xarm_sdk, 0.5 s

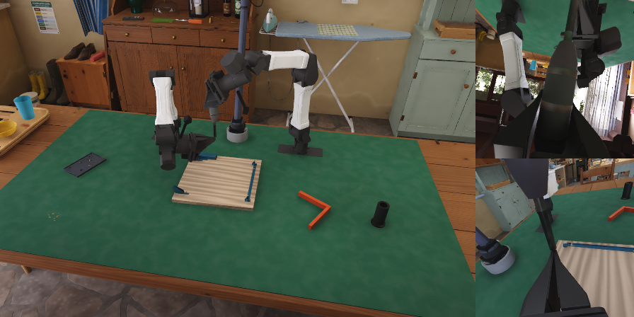R 273 -49 154, -40 89 -22, 91 41 -1, 1. L 270 -62 302, -2 -88 -48, 100 -1 -1, 35. Camera 1441 267 916, -80 -15 -58, -18 98 0
right.set_servo_cartesian([273.4, -49.1, 153.7, -177.8, -77.0, 111.8])
right.set_gripper_position(16)
left.set_servo_cartesian([270.3, -61.8, 302.2, -178.9, 61.1, 90.1])
left.set_gripper_position(398)

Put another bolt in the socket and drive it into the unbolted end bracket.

right.set_servo_cartesian([273.5, -49.0, 153.6, -177.4, -77.0, 111.5])
right.set_gripper_position(141)
left.set_servo_cartesian([270.4, -61.8, 302.3, -178.6, 61.2, 90.5])
left.set_gripper_position(285)
